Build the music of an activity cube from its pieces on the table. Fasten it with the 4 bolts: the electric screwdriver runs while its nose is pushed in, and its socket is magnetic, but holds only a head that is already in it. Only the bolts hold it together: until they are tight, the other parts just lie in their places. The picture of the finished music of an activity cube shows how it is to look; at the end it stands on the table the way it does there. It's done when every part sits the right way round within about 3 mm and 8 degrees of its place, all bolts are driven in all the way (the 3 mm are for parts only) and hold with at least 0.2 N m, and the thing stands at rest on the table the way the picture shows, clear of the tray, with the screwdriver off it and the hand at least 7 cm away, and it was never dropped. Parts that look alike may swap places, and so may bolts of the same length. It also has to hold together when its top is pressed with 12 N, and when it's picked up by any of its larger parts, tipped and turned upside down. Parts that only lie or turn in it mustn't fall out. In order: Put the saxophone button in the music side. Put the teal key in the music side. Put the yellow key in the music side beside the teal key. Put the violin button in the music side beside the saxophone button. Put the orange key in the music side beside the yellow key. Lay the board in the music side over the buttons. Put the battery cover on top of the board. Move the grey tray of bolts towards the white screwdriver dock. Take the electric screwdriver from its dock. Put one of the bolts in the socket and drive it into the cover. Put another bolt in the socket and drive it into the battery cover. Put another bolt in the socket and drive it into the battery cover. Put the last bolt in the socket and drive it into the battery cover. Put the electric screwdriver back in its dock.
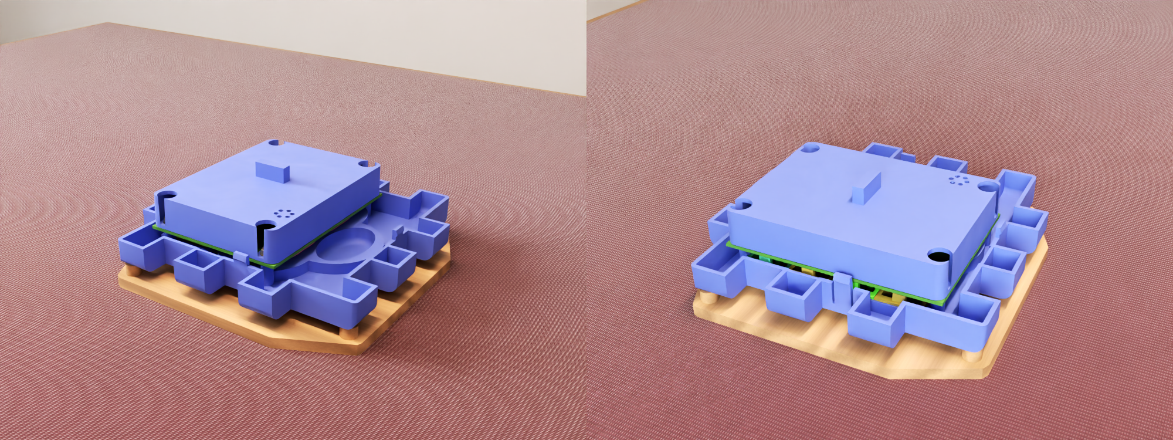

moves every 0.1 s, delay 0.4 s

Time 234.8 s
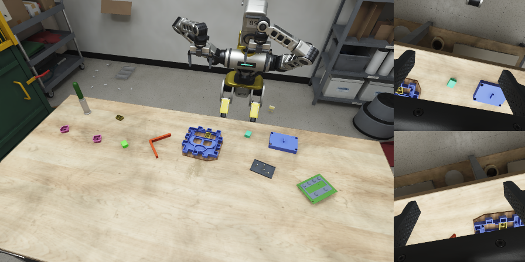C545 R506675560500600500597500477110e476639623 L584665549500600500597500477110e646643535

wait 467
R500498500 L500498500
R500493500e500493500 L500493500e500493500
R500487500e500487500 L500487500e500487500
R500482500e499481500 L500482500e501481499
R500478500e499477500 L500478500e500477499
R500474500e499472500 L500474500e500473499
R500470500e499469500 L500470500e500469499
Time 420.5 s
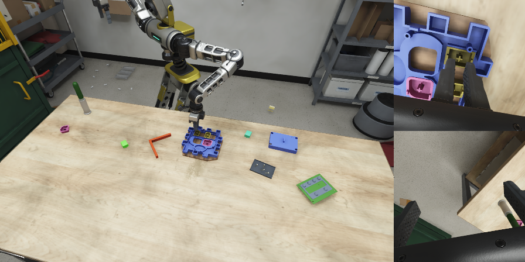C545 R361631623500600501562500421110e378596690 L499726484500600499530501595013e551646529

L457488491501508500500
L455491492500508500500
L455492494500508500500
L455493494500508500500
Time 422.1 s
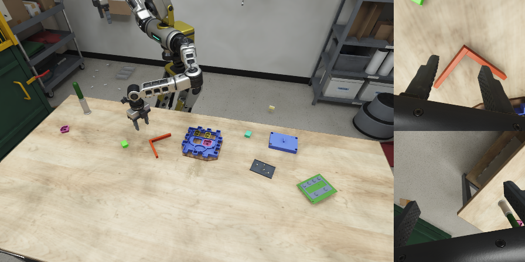C545 R361630623500600501562500421110e378596690 L423712471500600500569500573053e493649491

L473524495499509500500
L481521497500507501500
L488516498500505501500
L494509498
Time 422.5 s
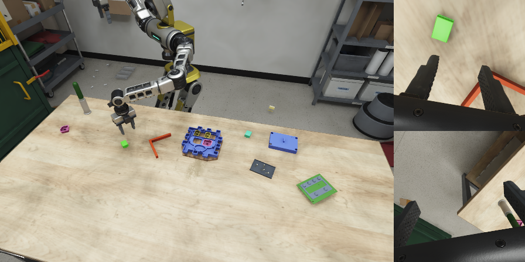C545 R361631623500600501562500421110e378596690 L408718468501600501577499564053e477652491

L498504499
hold
hold
hold
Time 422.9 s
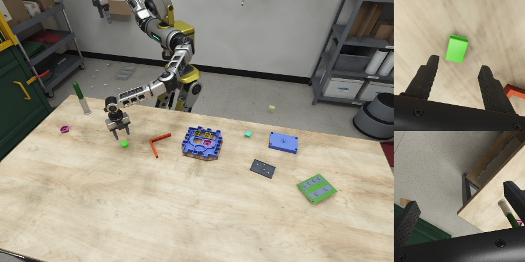C545 R361631623500600501562500421110e378596690 L400727467500600500583500556053e465657494

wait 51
L500501500
L499507500499501500500
L498514500
L498522499499501500500
L499528498499501500500
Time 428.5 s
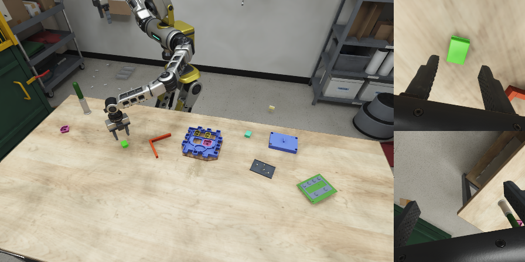C545 R361631623500600501562500421110e378596690 L400727467500600500583500557053e465657494

L500526498
L500520499
L499512500
L499507500
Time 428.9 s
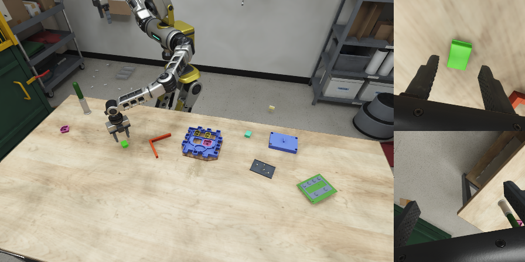C545 R361631623500600501562500421110e378596690 L399734466500600499583501555053e463661496

L500503500
hold
L500500500500500500460
L500500500500500500460
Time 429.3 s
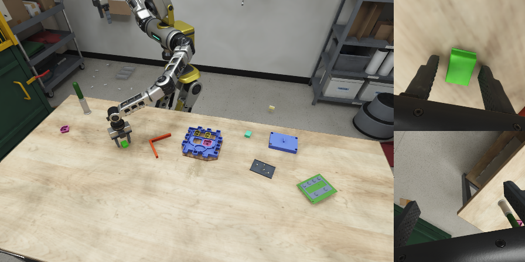C545 R361631623500600501562500421110e378596690 L399742466500600499584501555053e461664497

L500500500500500500460
hold
hold
hold
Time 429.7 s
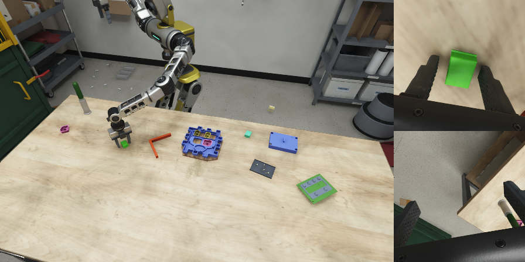C545 R361631623500600501562500421110e378596690 L399742466500600499584501555041e461664497

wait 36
R500500501499502499500
R499501503498504498500
R498501504497507498500
R498502505495510497500e503507509
R499502507494513495500
